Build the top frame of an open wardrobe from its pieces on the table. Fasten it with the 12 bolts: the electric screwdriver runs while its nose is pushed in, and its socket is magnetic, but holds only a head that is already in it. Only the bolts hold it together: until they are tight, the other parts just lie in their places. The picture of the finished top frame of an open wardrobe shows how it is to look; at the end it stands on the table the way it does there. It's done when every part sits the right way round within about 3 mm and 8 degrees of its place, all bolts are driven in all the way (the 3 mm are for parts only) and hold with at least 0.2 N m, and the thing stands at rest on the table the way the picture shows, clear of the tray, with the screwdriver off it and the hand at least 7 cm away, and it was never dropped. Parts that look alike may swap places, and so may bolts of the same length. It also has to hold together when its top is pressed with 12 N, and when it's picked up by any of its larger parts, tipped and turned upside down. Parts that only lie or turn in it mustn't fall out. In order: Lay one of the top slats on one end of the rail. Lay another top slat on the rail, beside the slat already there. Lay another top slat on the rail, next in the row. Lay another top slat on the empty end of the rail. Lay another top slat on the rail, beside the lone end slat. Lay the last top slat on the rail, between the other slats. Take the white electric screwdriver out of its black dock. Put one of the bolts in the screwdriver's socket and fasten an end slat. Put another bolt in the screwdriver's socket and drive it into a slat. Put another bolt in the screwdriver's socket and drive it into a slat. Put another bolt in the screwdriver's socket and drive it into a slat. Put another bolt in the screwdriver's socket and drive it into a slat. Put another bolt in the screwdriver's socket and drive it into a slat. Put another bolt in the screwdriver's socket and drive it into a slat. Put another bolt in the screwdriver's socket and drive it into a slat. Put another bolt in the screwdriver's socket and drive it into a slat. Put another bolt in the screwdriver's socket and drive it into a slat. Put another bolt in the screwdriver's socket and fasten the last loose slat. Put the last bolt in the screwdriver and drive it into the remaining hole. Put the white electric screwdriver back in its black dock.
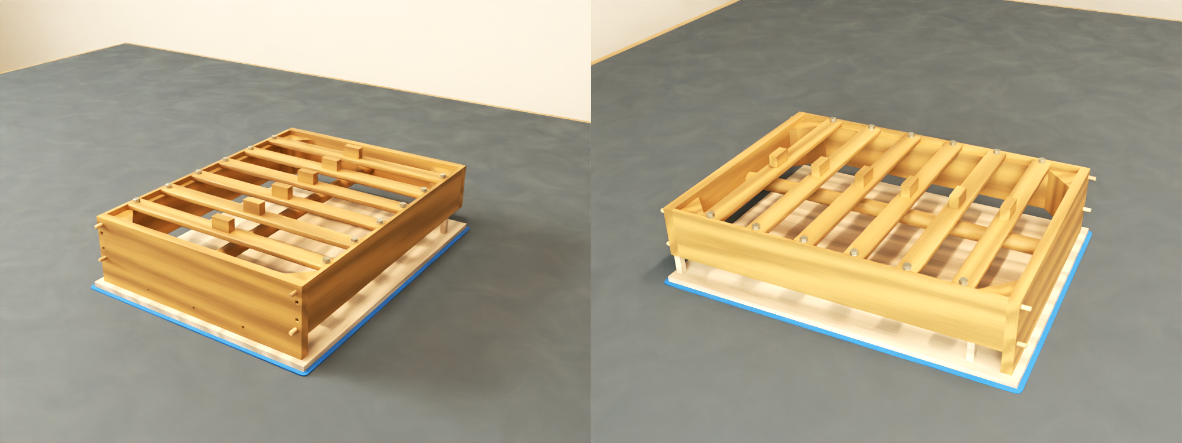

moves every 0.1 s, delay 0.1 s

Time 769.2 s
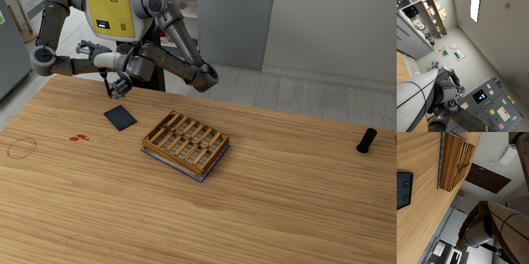C547 R407720508440523423578496438000t519545623i520556624m507549568r489547560e335697542 L398663522444484581581510558000t525418620i525415602m505465563r487467558e506722541

R499497501
hold
hold
R500500502
R500502502
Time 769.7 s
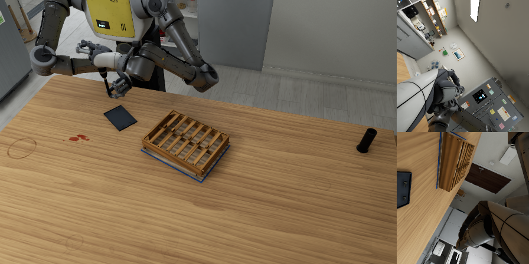C547 R407719508440523423578496438000t519545623i520556624m507549568r489547560e335697541 L398663522444484581581511558000t525418620i525415602m505465563r487467558e506722541

R499503502
R498504501
R498505501 L499498502499500500500
R499506502
R500508502t500505498m500500501r500499500
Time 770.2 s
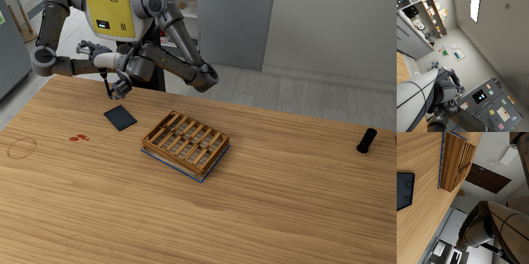C547 R407722508440523423578496438000t519546622i520556623m507549568r489547560e335698542 L398663522444484581581511558000t525418620i525415602m505465563r487467558e506722541

R500508501r500499501
Rt501506497i501494497
Rt501506497
R499499502t501506497m500500499r500500499
Rt500505498
Rt500505498
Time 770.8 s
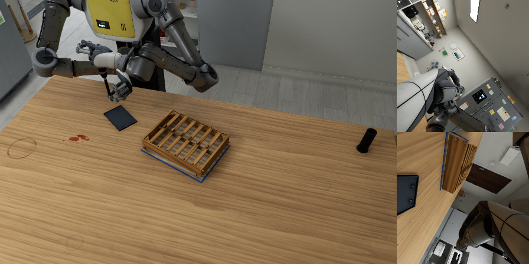C547 R407724508440523423578496438000t519546622i520555623m507549568r489546561e335700543 L398663522444484581581511558000t525418620i525415602m505465563r487467558e506722541

Rt500505498
Rt500505498
Rt500505498r500501500
Rt500505498
Rt500505498
Rt500505498
Rt500505498
Rt500505498
Rt500505498
Rt500505498
Rt500505498
Rt500505498
Rt500505498
Rt500505498
Rt500505498
Rt500505498
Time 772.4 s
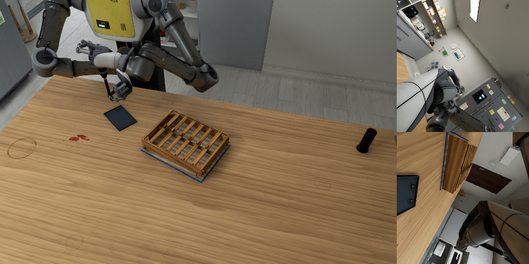C547 R407724508440523423578496438000t519546622i520555623m507549567r489547560e335700543 L398663522444484581581511558000t525418620i525415602m505465563r487467558e506722541

Rt500505498
Rt500505498
Rt500505498
Rt500505498
Rt500505498
Rt500505498
Rt500505498
Rt500505498
Rt500505498
Rt500505498
Rt500505498
Rt500505498
Rt500505498
Rt500505498
Rt500505498
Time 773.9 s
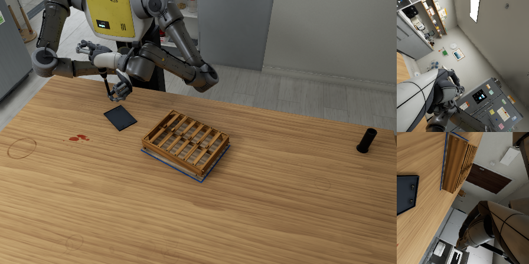C547 R407724508440523423578496438000t519546622i520555623m507549567r489547560e335700543 L398663522444484581581511558000t525418620i525415602m505465563r487467558e506722541

Rt500505498
Rt500505498
Rt500505498
Rt500505498
Rt500505498
Rt500505498
Rt500505498
Rt500505498
Rt500505498
Rt500505498
Rt500505498
Rt500505498
Rt500505498
Rt500505498
Rt500505498
Rt500505498
Rt500505498
Rt500505498
Rt500505498
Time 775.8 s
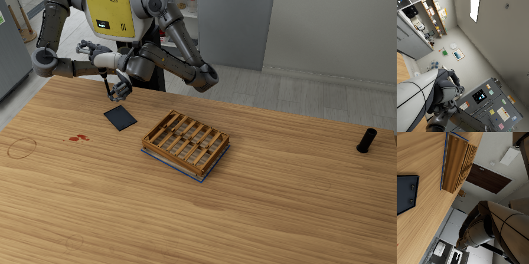C547 R407724508440523423578496438000t519546622i520555623m507549567r489547560e335700543 L398663522444484581581511558000t525418620i525415602m505465563r487467558e506722541

Rt500505498
Rt500505498
R499503503502500497500t500505498 L502495499
R498507504506501493500t500504498i500496498e494506503 L506491495
R497508506513501488500t500505498m500500501r500499501 L515496487499499500500
R497505507518500483500t500505498i501495498 L525505478499498500500
R497503508521499480500t500503499i501497498m500500502r500499502 L532512471500497500500
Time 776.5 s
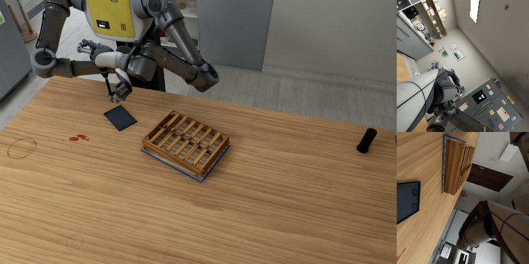C547 R407727509442536427577495437000t519546622i520555623m507549568r489547560e333702544 L401662519444484581581511558000t525418620i525415602m505465563r487467558e507721541

R496503509522500480500t500499500i500501500m500499505r500499505 L535515469499497500500e507502509
R495504509522500480500t499495500i499505500m500500507r500497508 L535516469499498500500
R495504508522499479500i499505501m500499505r500497508e473515515 L536516468499498500500
R494505508522499479500m500500502r500499505 L536517467499498500500
R494505507522499480500m500500502 L535517468499498500500
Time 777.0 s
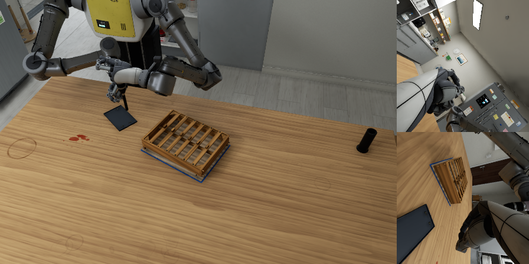C547 R406731514463578449576493435000t518542622i519560623m507548575r489543569e320711551 L419670503439483578577511563000t525418620i525415602m505465563r487467558e510723546

R495505507520493484500m500500502 L535516468499498500500
R495505507518486488500m500500502 L536516468499498500500
R496504506515480491500m500500502 L536516468499497500500
R496504505514476493500m499500502 L534516469
R497504505513473495500m499500502 L529515475499498499500
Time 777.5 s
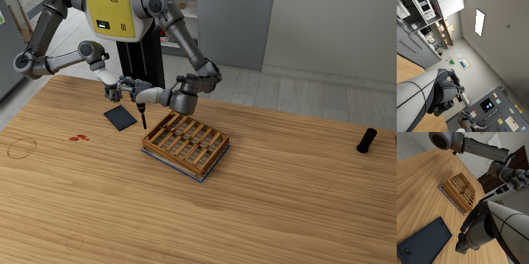C547 R405735518491597477584495446000t518541622i519561624m507547577r489543571e306714558 L437679485436483575574512566000t525418620i525415602m505465563r487467558e510722544

R497505505513472495500m500500502 L522515481
R497504504512472495500m500500502 L513515490
R496504504512473495500 L505515497
R496504504510472496500 L500511501499500500500
R498505506506471498500
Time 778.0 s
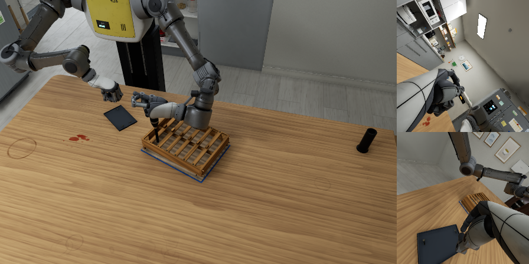C547 R404738521505600498599495490000t518541622i519561624m507547580r489543571e297702556 L447688476434483573572511568000t525418620i525415602m505465563r487467558e509720541

R499505507503470499500
R499505507501469500500 L499498502499500499500
R499505507500469501500
R499506507500469501500
R498506507500469501500
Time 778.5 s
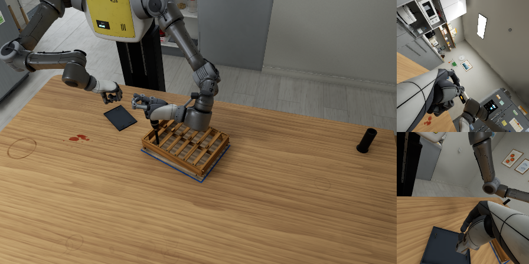C547 R404741524506600506591492541000t518541622i519561624m507547580r489543571e304697550 L447689476434483573572512568000t525418620i525415602m505465563r487467558e508721542

R498506507500469501500
R498506507499469501500
R499506507499469501500
R499506507500469501500
R498506508500469501500
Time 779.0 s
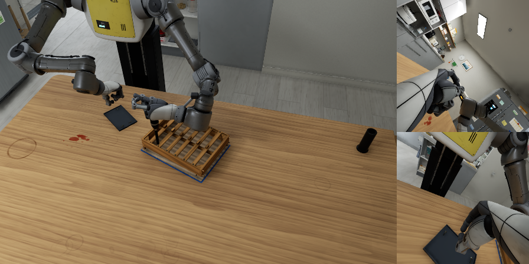C547 R403744527502600508557493582000t518541622i519561624m507547580r489543571e316695544 L447689476434483573572512568000t525418620i525415602m505465563r487467558e508721542

R498506508499468502500e531482487
R498506508499468502500e530472486
R498505507499469501500e530470487
R498505507500469501500e530471489
R498505507500470501500e530472491 Le501497498
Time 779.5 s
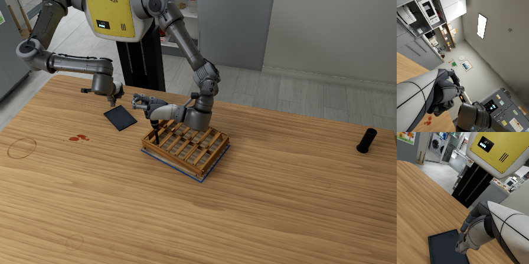C547 R403748531497600507506493600000t518541622i519561624m507547580r489543571e330686539 L447689476434483573572512568000t525418620i525415602m505465563r487467558e508720542

R498505508499470501500e530475493
R499504508499470500500e528478495
R498505508500470500500e527480497
R498504508500472500500
R499503507499476501500e520489499
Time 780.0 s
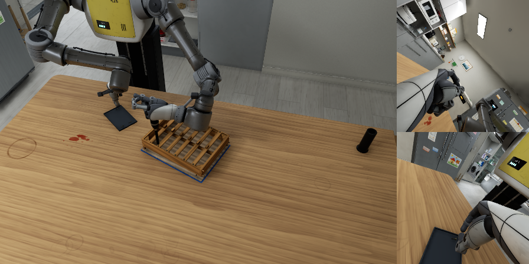C547 R402751534494600504454493588000t518541622i519561624m507547580r489543571e343674535 L447689476434483573572512568000t525418620i525415602m505465563r487467558e509720542

R499503505499485501500
R499500503500494500500
hold
R499499501500500500500
hold
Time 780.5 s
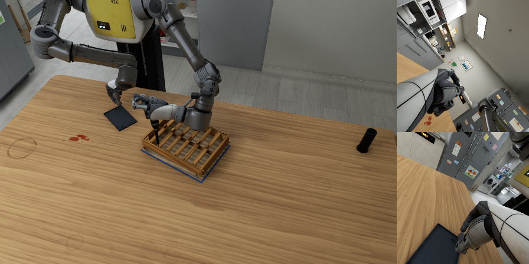C547 R402752536493600502434494575000t518541622i519561624m507547580r489543571e348671535 L447689476434483573572512568000t525418620i525415602m505465563r487467558e509721541

hold
hold
hold
hold
hold
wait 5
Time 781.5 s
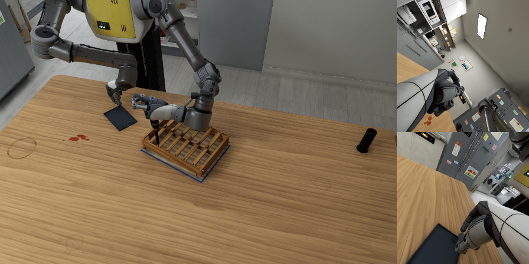C547 R402752535492600502434493575000t518541622i519561624m507547580r489543571e348671535 L447689476434483573572512568000t525418620i525415602m505465563r487467558e509721541

hold
hold
hold
hold
hold
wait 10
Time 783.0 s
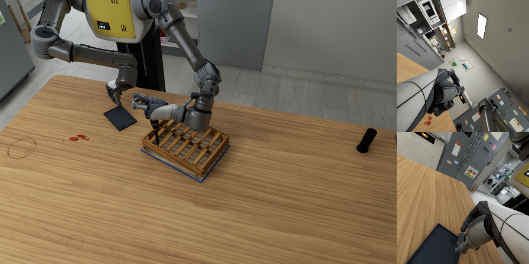C547 R402752535492600502434493575000t518541622i519561624m507547580r489543571e348671535 L447689476434483573572512568000t525418620i525415602m505465563r487467558e509721541

hold
L499499501
hold
L499499501
L499499502
L499500502
L499500502
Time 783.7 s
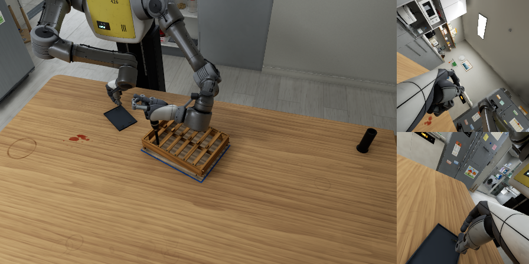C547 R402752535492600502434493575000t518541622i519561624m507547580r489543571e348671535 L447690476434483573572512568000t525418620i525415602m505465563r487467558e509721541

L499500501
L499500501
L499500502
hold
hold
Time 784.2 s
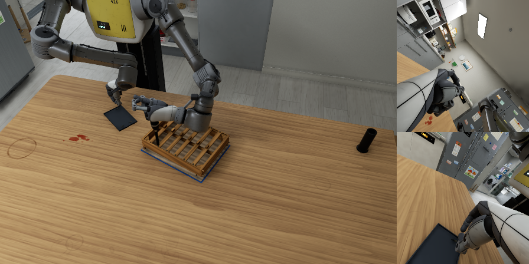C547 R402752535492600502434493575000t518541622i519561624m507547580r489543571e348671535 L447691476434483573572512568000t525418620i525415602m505465563r487467558e509721541

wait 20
L499500501
L499501502
L499501502
L500500502
hold
L499500502
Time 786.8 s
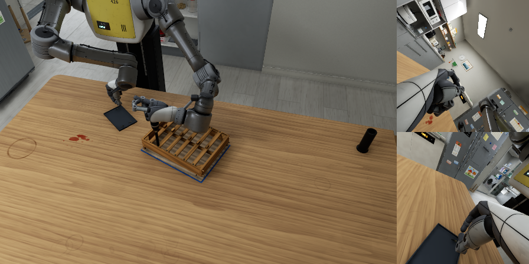C547 R402752535492600502434493575000t518541622i519561624m507547580r489543571e348671535 L447692476434483573572512568000t525418620i525415602m505465563r487467558e509722542

hold
hold
hold
hold
hold
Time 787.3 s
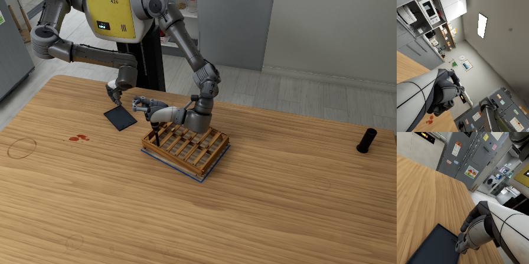C547 R402752535492600502434493575000t518541622i519561624m507547580r489543571e348671535 L447692476434484573572512568000t525418620i525415602m505465563r487467558e509722542

hold
hold
hold
hold
hold
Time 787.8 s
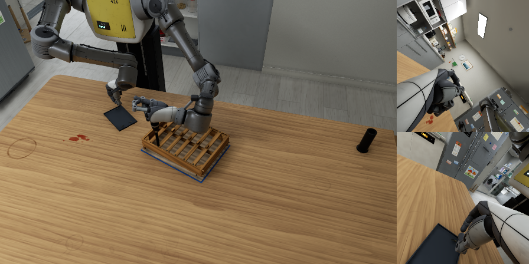C547 R402752535492600502434493575000t518541622i519561624m507547580r489543571e348671535 L447692476434484573572512568000t525418620i525415602m505465563r487467558e509722542

hold
hold
hold
hold
hold
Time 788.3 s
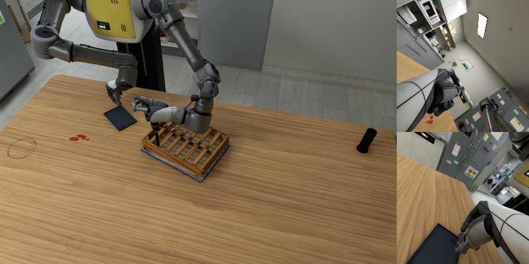C547 R402752535492600502434493575000t518541622i519561624m507547580r489543571e348671535 L447692476434484573572512568000t525418620i525415602m505465563r487467558e509722542

hold
hold
hold
hold
hold
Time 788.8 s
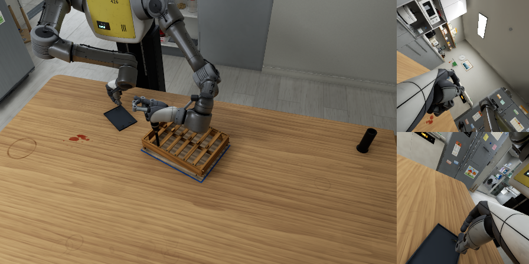C547 R402752535492600502434493575000t518541622i519561624m507547580r489543571e348671535 L447692476434484573572512568000t525418620i525415602m505465563r487467558e509722542

hold
hold
hold
hold
hold
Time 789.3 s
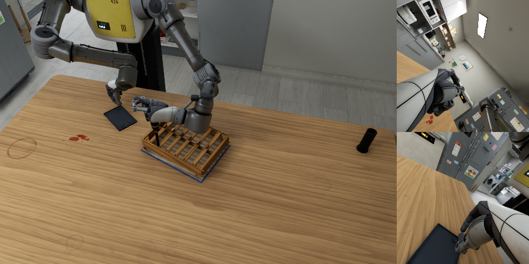C547 R402752535492600502434493575000t518541622i519561624m507547580r489543571e348671535 L447692476434484573572512568000t525418620i525415602m505465563r487467558e509722542

hold
hold
hold
hold
hold
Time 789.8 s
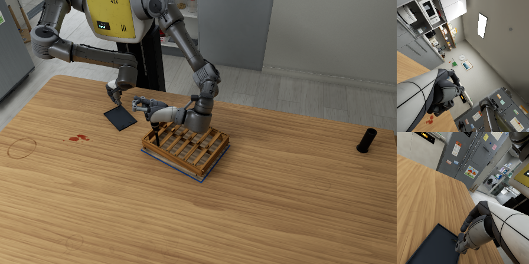C547 R402752535492600502434493575000t518541622i519561624m507547580r489543571e348671535 L447692476434484573572512568000t525418620i525415602m505465563r487467558e509722542

hold
L499498501
L499497501
hold
L499497502
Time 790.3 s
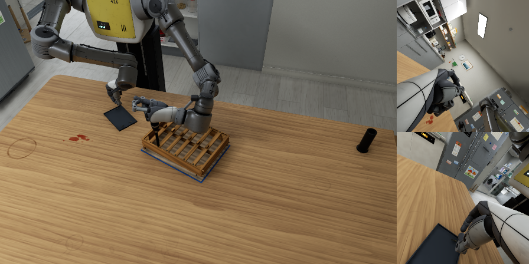C547 R402752535492600502434493575000t518541622i519561624m507547580r489543571e348671535 L447692476434484573572512568000t525418620i525415602m505465563r487467558e509722542

hold
hold
L499499502
hold
L499500502
hold
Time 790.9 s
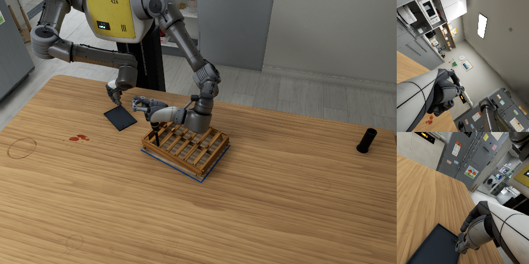C547 R402752535492600502434493575000t518541622i519561624m507547580r489543571e348671535 L447692476434483573572512568000t525418620i525415602m505465563r487467558e509722542

hold
hold
hold
hold
hold
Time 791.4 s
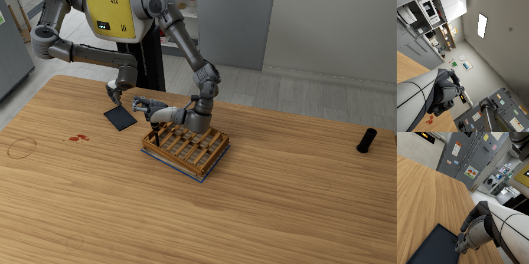C547 R402752535492600502434493575000t518541622i519561624m507547580r489543571e348671535 L447692476434484573572512568000t525418620i525415602m505465563r487467558e509722542

hold
hold
hold
hold
hold
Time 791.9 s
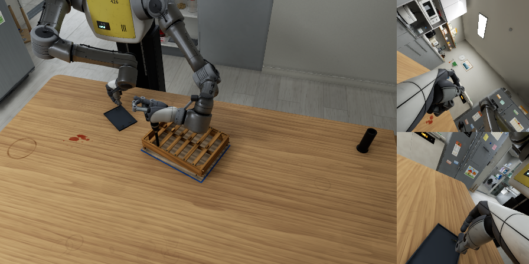C547 R402752535492600502434493575000t518541622i519561624m507547580r489543571e348671535 L447692476434484573572512568000t525418620i525415602m505465563r487467558e509722542

hold
hold
hold
hold
hold
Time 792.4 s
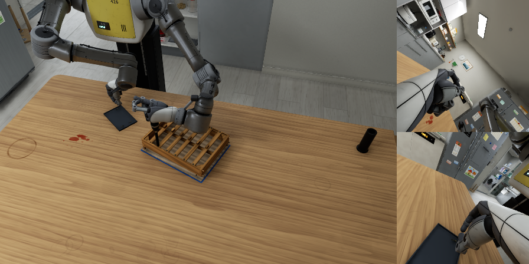C547 R402752535492600502434493575000t518541622i519561624m507547580r489543571e348671535 L447692476434484573572512568000t525418620i525415602m505465563r487467558e509722542

hold
hold
hold
L498499502
L498500502
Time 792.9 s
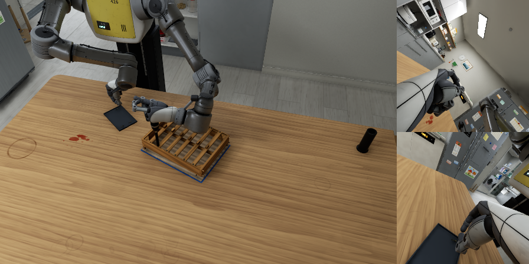C547 R402752535492600502434493575000t518541622i519561624m507547580r489543571e348671535 L447692476434484573572512568000t525418620i525415602m505465563r487467558e509722542

L498501502
L499501502
L499502502
L499502502
L499502502
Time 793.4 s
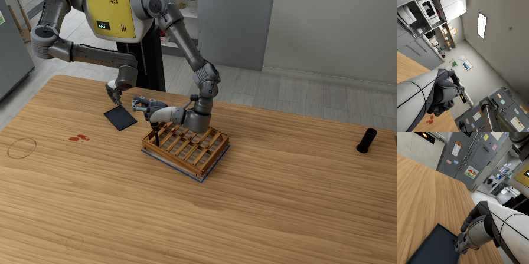C547 R402752536492600502434493575000t518541622i519561624m507547580r489543571e348671535 L447693476434485573572512568000t525418620i525415602m506465563r487467558e508722542

L499502501
L499502501
L499502501
L499502501
L499502501
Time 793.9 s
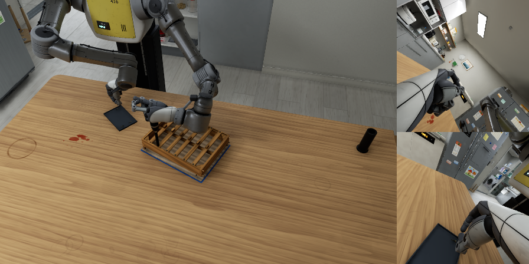C547 R402752536492600502434493575000t518541622i519561624m507547580r489543571e348671535 L447693476434485573573512568000t525418620i525415602m506465563r487467558e508722542

hold
hold
hold
L500502501
hold
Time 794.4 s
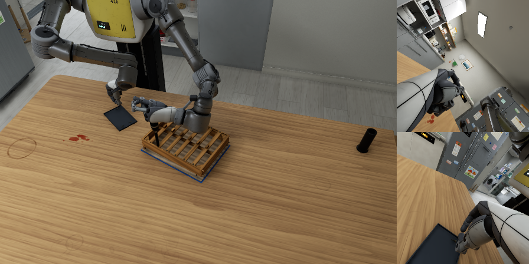C547 R402752536492600502434493575000t518541622i519561624m507547580r489543571e348671535 L446693476434485574573512568000t525418620i525415602m506465563r488467558e508722542

hold
hold
L500502501
hold
hold
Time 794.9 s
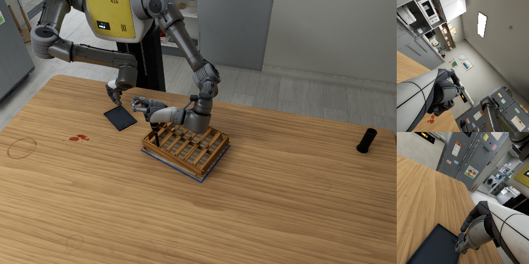C547 R402752536492600502434493575000t518541622i519561624m507547580r489543571e348671535 L447694476434485574573512568000t525418620i525415602m506465563r487467558e508722542

hold
L500502500
hold
L500502501
hold
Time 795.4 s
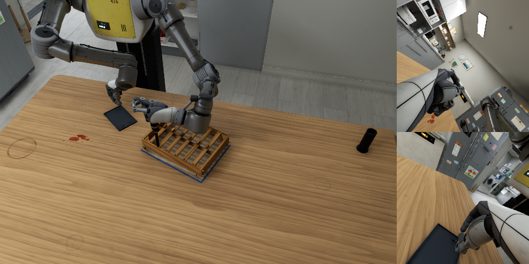C547 R402752536492600502434493575000t518541622i519561624m507547580r489543571e348671535 L447694476434485574573512568000t525418620i525415602m506465563r488467558e508722542

L500502501
hold
hold
L500502501
L501502501
